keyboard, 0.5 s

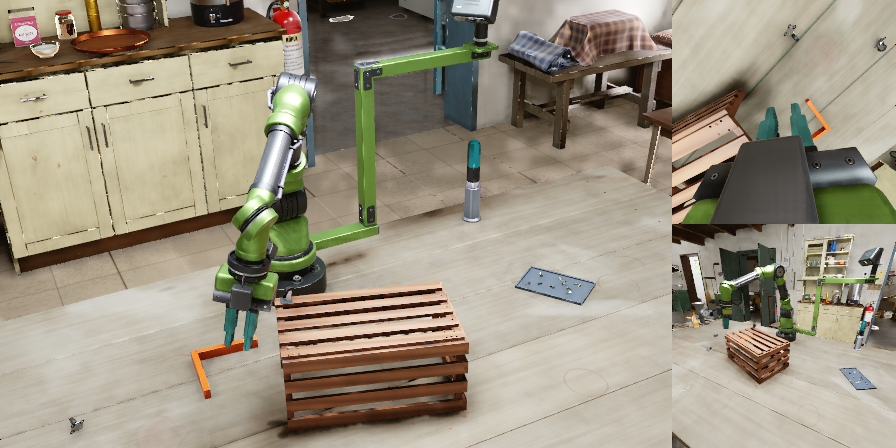R -196 807 1160, -20 98 -8, -97 -19 13, 21. Camera 981, -2 46 89, 100 4 0

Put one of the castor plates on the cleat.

> a54 f70 s42 k2 q24 j4 z3
